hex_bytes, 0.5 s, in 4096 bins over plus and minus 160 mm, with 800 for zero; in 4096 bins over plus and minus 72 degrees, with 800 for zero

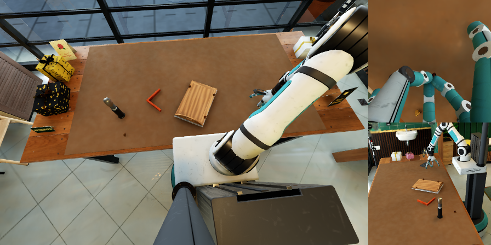R 505 769 430, 0 100 -1, 96 1 29, 1, tips 0 -7 143, 89 -29 145, 7 7 144, -7 7 144, -89 -29 145. Base. Camera 836, 0 92 38, 100 0 0

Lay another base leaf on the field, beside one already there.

AA16CB7337F38063EDFFF800800800800800800800800800800800800800800800800800800
